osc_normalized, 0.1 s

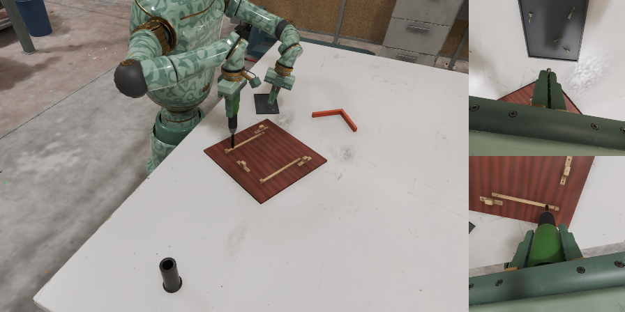R 423 -276 178, -1 0 -100, -1 -100 0, 36. L 460 -6 64, -18 -27 -94, 95 19 -24, 2. Base. Camera 815 -1074 792, -32 66 -68, 90 44 0

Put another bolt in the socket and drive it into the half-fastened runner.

[0.004, 0.002, -0.006, 0.000, 0.000, 0.000, 0.99, 0.030, -0.046, -0.002, 0.022, 0.121, 0.262, 1.00, 0.000, 0.000, 0.000]
